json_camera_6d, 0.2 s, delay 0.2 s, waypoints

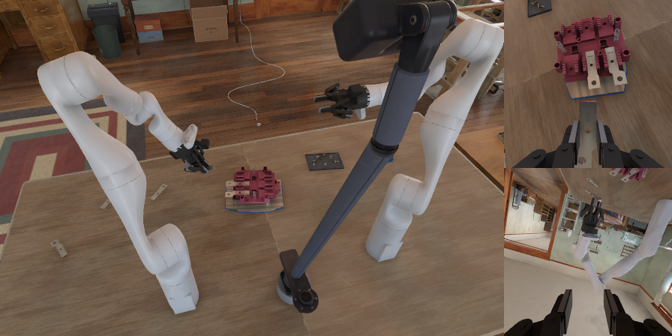R 237 -214 1091, -97 18 -17, 24 86 -45, 37. L -176 -8 1181, 49 54 69, -10 81 -57, 19. Camera 989, -1 -70 -71
{"right": {"position": [0.237, -0.214, 1.091], "rotation": [-0.061, 0.473, 0.879, 0.240, 0.862, -0.447], "gripper": 0.037}, "left": {"position": [-0.176, -0.008, 1.181], "rotation": [0.867, -0.210, -0.451, -0.100, 0.815, -0.571], "gripper": 0.019}}

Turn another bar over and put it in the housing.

{"right": {"position": [0.191, -0.197, 1.084], "rotation": [-0.135, 0.145, 0.980, 0.206, 0.972, -0.115], "gripper": 0.037}, "left": {"position": [-0.146, -0.051, 1.151], "rotation": [0.626, -0.722, -0.293, 0.323, 0.582, -0.746], "gripper": 0.014}}
